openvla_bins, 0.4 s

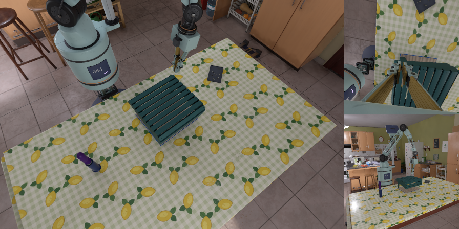R 27 -267 1096, -18 55 82, 61 71 -35, 6. Base. Camera 1050, 0 -50 -87

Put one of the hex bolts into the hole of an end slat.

108 144 127 125 131 124 9 128 128 128
